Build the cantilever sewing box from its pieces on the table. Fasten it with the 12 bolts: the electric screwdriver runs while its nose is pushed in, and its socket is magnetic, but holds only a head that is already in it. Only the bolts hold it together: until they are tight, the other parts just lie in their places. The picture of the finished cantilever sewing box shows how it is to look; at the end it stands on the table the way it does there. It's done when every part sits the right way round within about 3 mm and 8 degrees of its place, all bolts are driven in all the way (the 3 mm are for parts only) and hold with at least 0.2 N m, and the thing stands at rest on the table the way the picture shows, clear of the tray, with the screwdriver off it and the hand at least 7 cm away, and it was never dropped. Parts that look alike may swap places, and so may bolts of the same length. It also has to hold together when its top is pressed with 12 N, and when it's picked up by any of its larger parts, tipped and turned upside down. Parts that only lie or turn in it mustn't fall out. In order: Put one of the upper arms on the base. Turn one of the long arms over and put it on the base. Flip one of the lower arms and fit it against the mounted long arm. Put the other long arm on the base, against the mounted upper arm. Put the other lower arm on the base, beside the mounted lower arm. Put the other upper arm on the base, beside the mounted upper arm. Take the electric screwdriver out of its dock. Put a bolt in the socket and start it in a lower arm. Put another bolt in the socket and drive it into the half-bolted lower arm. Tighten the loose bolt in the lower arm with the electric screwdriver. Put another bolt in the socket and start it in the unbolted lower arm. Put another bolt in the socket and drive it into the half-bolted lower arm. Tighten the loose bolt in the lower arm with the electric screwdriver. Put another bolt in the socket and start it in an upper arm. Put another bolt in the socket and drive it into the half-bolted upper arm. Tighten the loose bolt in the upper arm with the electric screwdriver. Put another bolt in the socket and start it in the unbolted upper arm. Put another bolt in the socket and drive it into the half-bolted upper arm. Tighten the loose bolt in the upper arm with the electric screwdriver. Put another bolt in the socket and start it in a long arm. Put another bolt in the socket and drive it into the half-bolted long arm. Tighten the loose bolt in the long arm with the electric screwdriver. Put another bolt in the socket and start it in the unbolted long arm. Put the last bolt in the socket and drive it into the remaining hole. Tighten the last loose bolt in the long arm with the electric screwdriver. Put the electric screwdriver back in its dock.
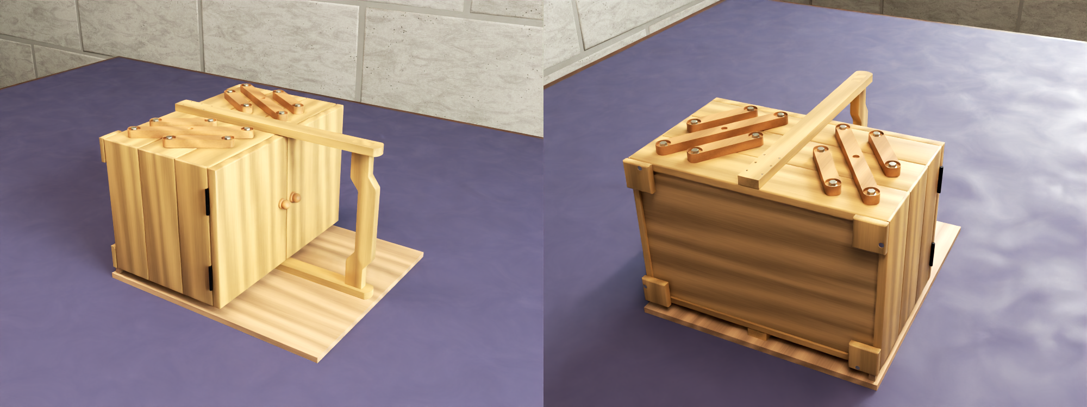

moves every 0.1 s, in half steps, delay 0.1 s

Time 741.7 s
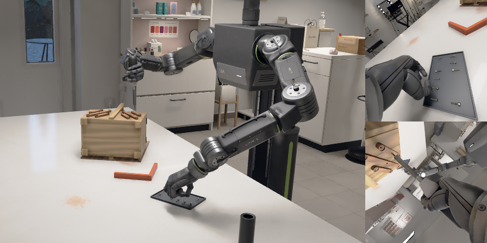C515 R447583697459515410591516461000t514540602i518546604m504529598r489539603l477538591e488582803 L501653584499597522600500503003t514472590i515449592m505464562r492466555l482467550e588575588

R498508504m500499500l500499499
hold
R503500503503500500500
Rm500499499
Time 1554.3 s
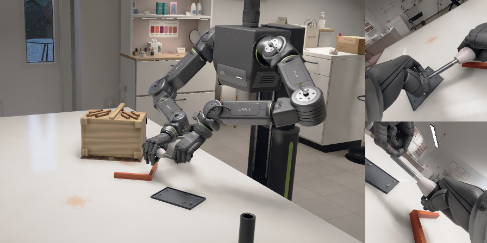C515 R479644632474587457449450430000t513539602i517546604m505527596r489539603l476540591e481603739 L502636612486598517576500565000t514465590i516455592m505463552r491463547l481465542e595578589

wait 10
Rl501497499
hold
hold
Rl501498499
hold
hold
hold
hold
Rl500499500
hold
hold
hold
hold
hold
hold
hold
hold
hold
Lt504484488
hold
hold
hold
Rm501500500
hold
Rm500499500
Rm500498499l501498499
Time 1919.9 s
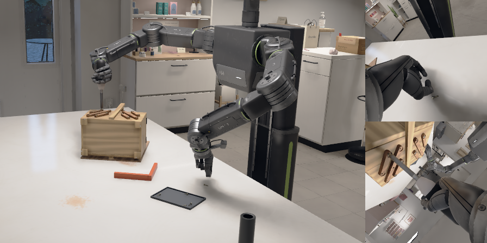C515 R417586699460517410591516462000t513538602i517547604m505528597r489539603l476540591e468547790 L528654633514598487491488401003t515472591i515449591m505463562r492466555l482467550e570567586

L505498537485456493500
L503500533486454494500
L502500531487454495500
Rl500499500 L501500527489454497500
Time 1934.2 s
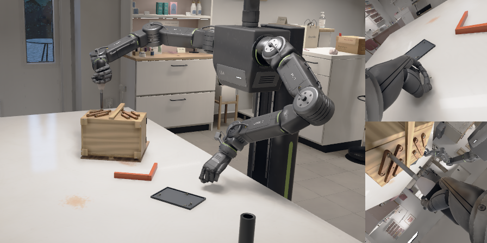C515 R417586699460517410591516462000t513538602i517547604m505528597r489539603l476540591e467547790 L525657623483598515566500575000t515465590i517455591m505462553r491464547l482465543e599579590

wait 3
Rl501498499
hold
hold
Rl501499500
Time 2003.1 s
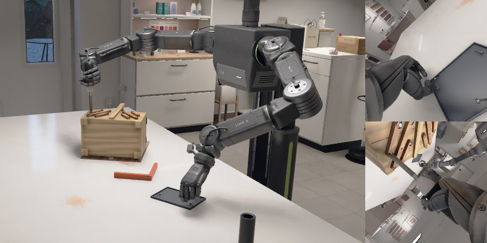C515 R408587686460521411591517463000t513539602i516547604m505528597r489539603l476540591e461552776 L509653577500600500558500582003t514472590i515449592m506464562r491466556l482467550e589572586

hold
hold
hold
Rt497511496
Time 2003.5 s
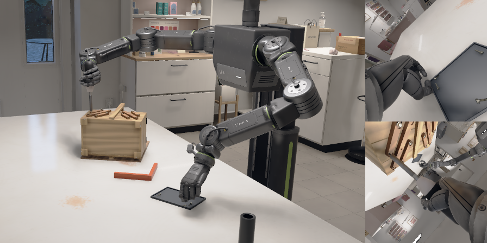C515 R408587686460521411591517463000t513539602i516547604m505528597r489539603l476540591e461552776 L509653577500600500558500582003t514472590i515449592m506464562r491466556l482467550e589572586

hold
hold
Rt498512495
hold
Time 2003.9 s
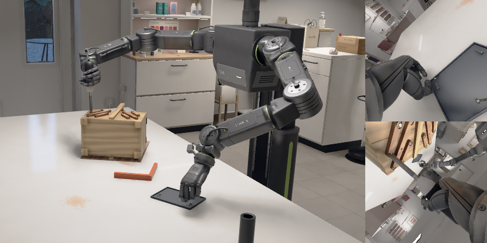C515 R408587686460521411591517463000t513539602i516547604m505528597r489539603l476540591e461552776 L509653577500600500558500582003t514472590i515449592m506464562r491466556l482467550e589572586

hold
R501498501t497511495l501498499
R501496501
R501494501
R500494500
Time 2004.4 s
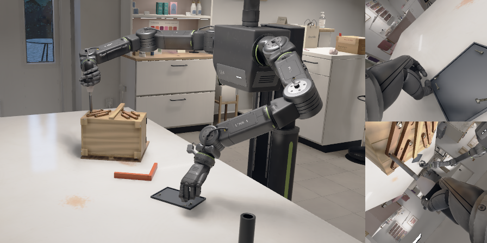C515 R408587686460521411591516463000t513539602i516547604m505528597r489539603l477539591e461552776 L509653577500600500558500582003t514472590i515449592m506464562r491466556l482467550e589572586

hold
hold
R503498500l500499500
hold
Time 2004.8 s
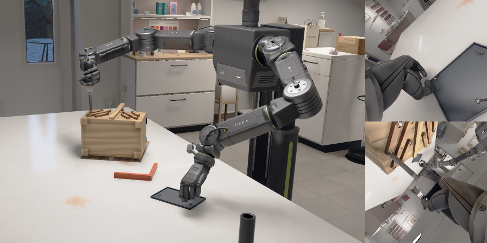C515 R407586686460521411591516463000t513539602i516547604m505528597r489539603l476539591e461552776 L509653577500600500558500582003t514472590i515449592m506464562r491466556l482467550e589572586

R503500500
R501500501
R501500501
hold
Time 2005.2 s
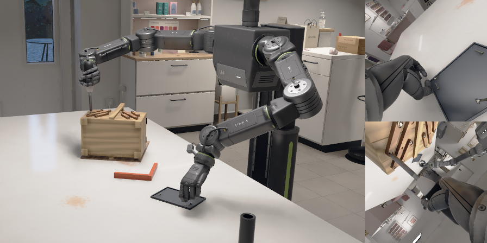C515 R407587686460521411591516463000t513539602i516547604m505528597r489539603l476540591e461552776 L509653577500600500558500582003t514472590i515449592m506464562r491466556l482467550e589572586

hold
hold
R503498500i501491497
Rt498510496
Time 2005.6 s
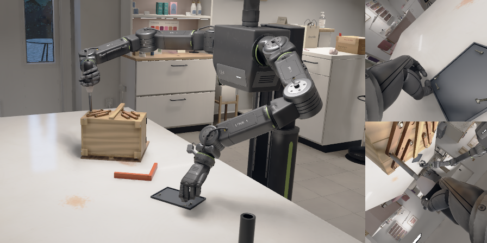C515 R407587686460521411591516463000t513539602i517547604m505528597r489539603l476540591e461552776 L509653577500600500558500582003t514472590i515449592m506464562r491466556l482467550e589572586

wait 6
Rt498514494i499489496
R501500501t499518491i499487495m500498498l501498499
R500504503
R500506503t499518491
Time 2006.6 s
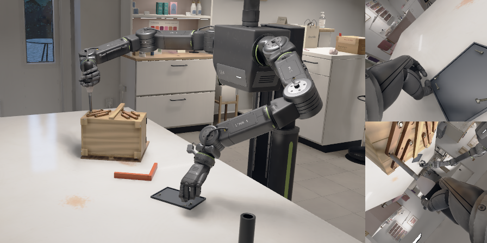C515 R407587686460521411591516463000t513540601i518547604m505528597r489539603l477539591e461552776 L509653577500600500558500582003t514472590i515449592m506464562r491466556l482467550e589572586

R501508501t499517492
Rt499516492i499486494
R501506501
hold
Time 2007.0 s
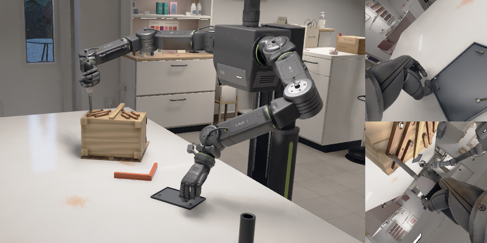C515 R407588686460521411591516463000t513540601i517547604m505528596r489539603l477539591e461553775 L509653577500600500558500582003t514472590i515449592m506464562r491466556l482467550e589572586

Rt500517492i499487495
hold
hold
hold
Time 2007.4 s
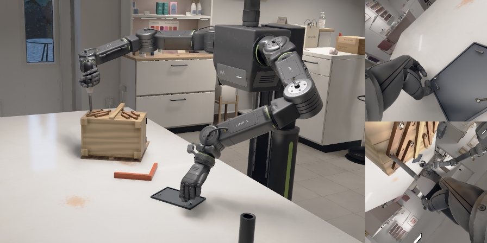C515 R407588686460522411592516463000t513540601i516547604m505528596r489539603l476539591e461553775 L509653577500600500558500582003t514472590i515449592m506464562r491466556l482467550e589572586

Rl500499500
R501504501
hold
Rl500498499
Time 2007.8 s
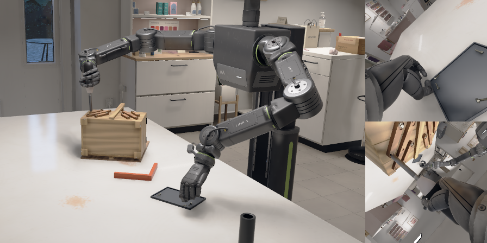C515 R407588686460522411591516463000t513540601i516547604m505528596r489539603l476540591e461553775 L509653577500600500558500582003t514472590i515449592m506464562r491466556l482467550e589572586

hold
hold
R501504501
Ri501486494
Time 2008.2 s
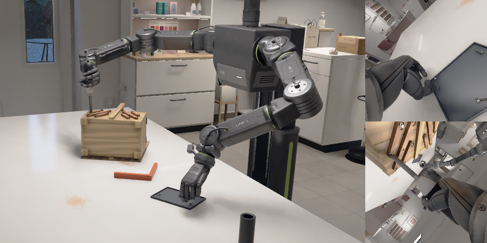C515 R407588686460522411592516463000t513540601i516547604m505528596r489539603l476539591e461553775 L509653577500600500558500582003t514472590i515449592m506464562r491466556l482467550e589572586

hold
hold
Rt500516492
R500504503
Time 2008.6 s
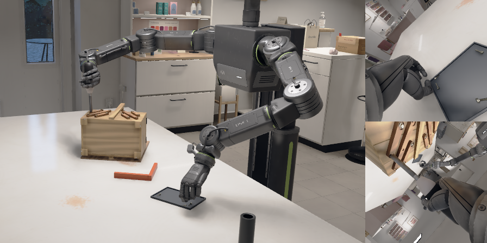C515 R408588686460522411592516463000t513540601i518546604m505528596r489539603l476539591e461553775 L509653577500600500558500582003t514472590i515449592m506464562r491466556l482467550e589572586

hold
hold
hold
hold
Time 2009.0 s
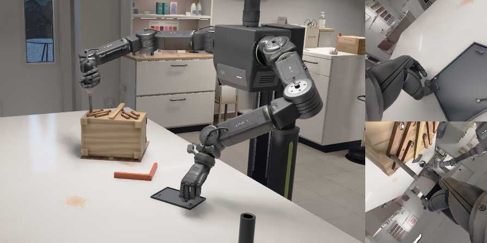C515 R407588686460522411592516463000t513540601i518546604m505528596r489539603l477539591e461553775 L509653577500600500558500582003t514472590i515449592m506464562r491466556l482467550e589572586

R500504503
R500504503500500503500
hold
hold
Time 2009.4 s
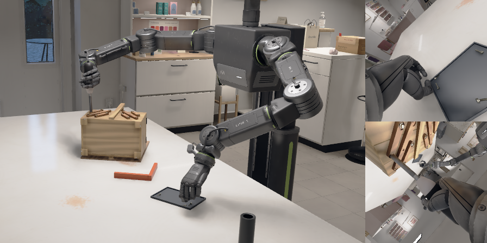C515 R407588686460522411591516463000t513540601i518546604m505528596r489539603l477539591e461553775 L509653577500600500558500582003t514472590i515449592m506464562r491466556l482467550e589572586

R500504503
hold
hold
hold
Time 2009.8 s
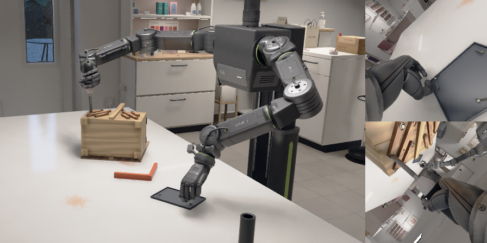C515 R407588686460522411591516463000t513540601i518546604m505528596r489539603l477539591e461553775 L509653577500600500558500582003t514472590i515449592m506464562r491466556l482467550e589572586

Rt501516493i498486494
hold
R501504501i500487494
Rt501518491i503488495
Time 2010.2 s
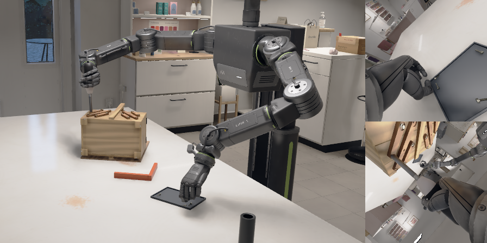C515 R407589686460522411591517463000t513539602i514547604m505528596r489539603l476539591e461553775 L509653577500600500558500582003t514472590i515449592m506464562r491466556l482467550e589572586

Rm500499499
Rt501517492i500486494
Rt501516493
R500504503t500515493
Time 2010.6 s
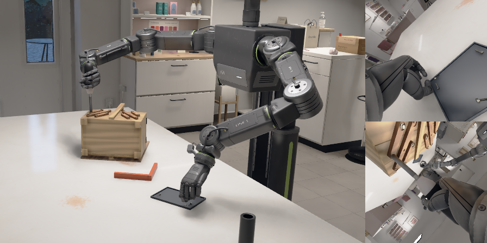C515 R407589686460522411591517463000t513541601i519546604m505528596r489539603l477539591e461553775 L509653577500600500558500582003t514472590i515449592m506464562r491466556l482467550e589572586

Ri497486494
hold
Ri496486494
hold
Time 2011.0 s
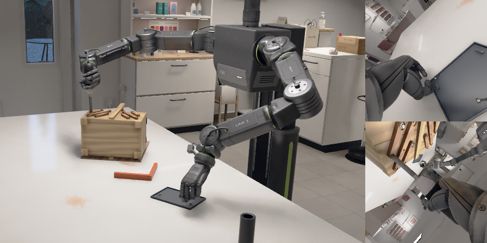C515 R408589686460522411591516463000t514540601i520546604m505528596r489539603l477539591e461553775 L509653577500600500558500582003t514472590i515449592m506464562r491466556l482467550e589572586

R500504503t501515493
Rt502516492i502487495
hold
hold
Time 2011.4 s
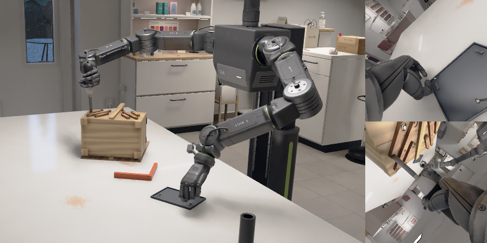C515 R407589686460522411591517463000t513540601i515547604m505528596r489539603l476539591e461553775 L509653577500600500558500582003t514472590i515449592m506464562r491466556l482467550e589572586

Rt501515493i501486494
R501504501
Rl499499500
hold
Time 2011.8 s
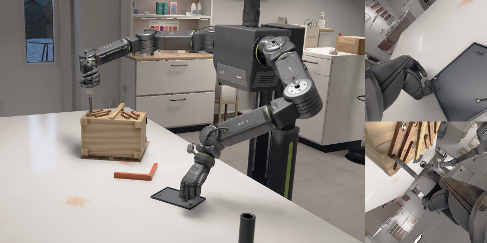C515 R407589686460522411591517463000t513540601i514547604m505528596r489539603l476539591e461553775 L509653577500600500558500582003t514472590i515449592m506464562r491466556l482467550e589572586

Rt501516493
hold
hold
R501504501i503487495m500499500
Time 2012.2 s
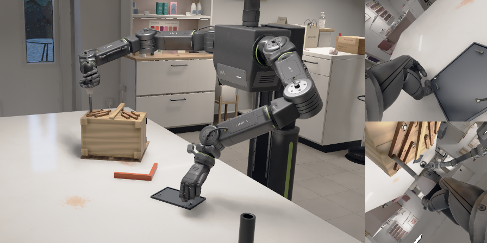C515 R407589686460522411591517463000t513540602i514547604m505528596r489539603l476540591e461553775 L509653577500600500558500582003t514472590i515449592m506464562r491466556l482467550e589572586

hold
R501502501i502486495l499498499
R501498501t500516493i500486494
R500496503
